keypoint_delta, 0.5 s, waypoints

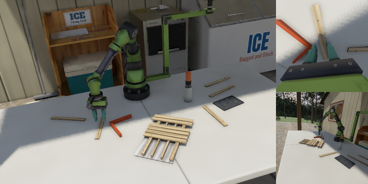R -265 812 1194, 0 100 0, -100 0 7, 35. Camera 1622, -4 49 87, 100 8 0

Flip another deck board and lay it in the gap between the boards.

R497538492500500501500500499
